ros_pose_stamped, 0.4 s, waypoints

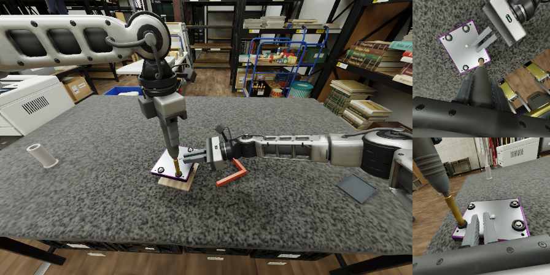R 452 53 108, 0 97 -24, 100 0 -1, 9. L 405 79 241, 0 0 -100, -81 -58 0, 32. Base. Camera 125 -3 468, 77 -2 -64, -3 -100 0
right_pose: {position: {x: 0.4522, y: 0.0532, z: 0.1078}, orientation: {x: -0.559, y: -0.555, z: -0.435, w: 0.437}}
right_gripper: {position: 0.0095}
left_pose: {position: {x: 0.4048, y: 0.0794, z: 0.2406}, orientation: {x: 0.890, y: -0.456, z: 0.001, w: 0.001}}
left_gripper: {position: 0.0316}
base: {forward: 0.0000, left: 0.0000, turn_left: 0.000}

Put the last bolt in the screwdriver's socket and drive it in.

right_pose: {position: {x: 0.4522, y: 0.0533, z: 0.1078}, orientation: {x: -0.559, y: -0.554, z: -0.435, w: 0.437}}
right_gripper: {position: 0.0097}
left_pose: {position: {x: 0.4044, y: 0.0796, z: 0.2351}, orientation: {x: 0.890, y: -0.456, z: 0.000, w: 0.001}}
left_gripper: {position: 0.0002}
